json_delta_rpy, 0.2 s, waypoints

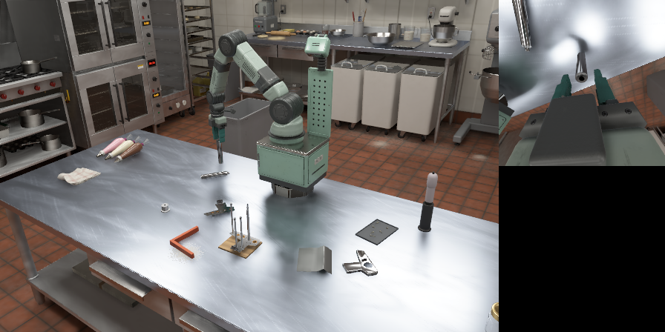R -41 -462 140, 0 0 -100, -29 -96 0, 46. Camera 1507 891 947, -72 -54 -43, -59 81 -4

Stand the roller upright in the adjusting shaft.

{"arm": {"position": {"x": 0.2, "y": 0.5, "z": -10.4}}}
